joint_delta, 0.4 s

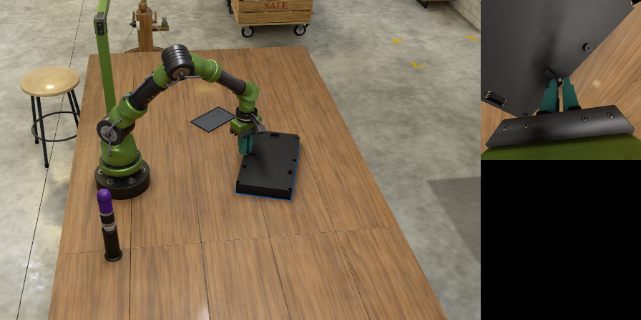R joints 28 36 47 108 -50 59 -101, 399 63 815, 0 0 -100, -85 -53 0, 13. Camera 143 -1389 1902, 13 78 -61, 99 -14 3

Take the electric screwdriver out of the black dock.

R505490507497507513488505
